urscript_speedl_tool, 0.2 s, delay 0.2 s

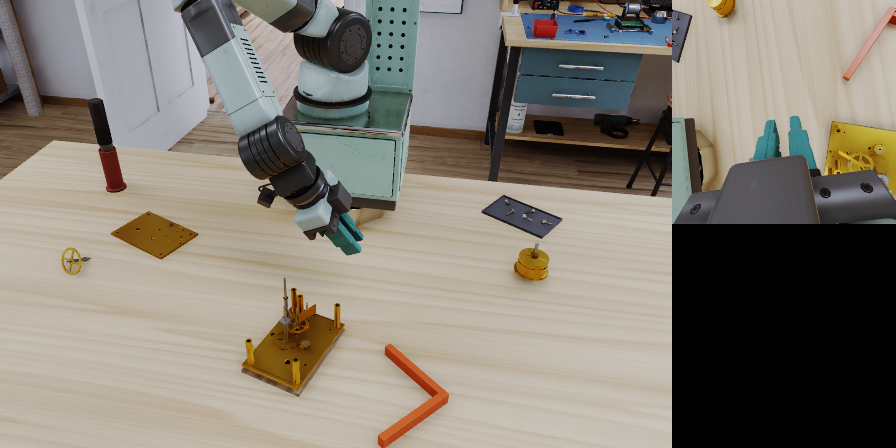R 26 561 772, 52 84 15, -15 26 -95, 15. Camera 719, 0 56 83, 100 0 0

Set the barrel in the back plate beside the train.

speedl(in_tool([0.146, -0.126, 0.128, -0.24, -0.28, 0.88]), a=5)
rq_move(214)
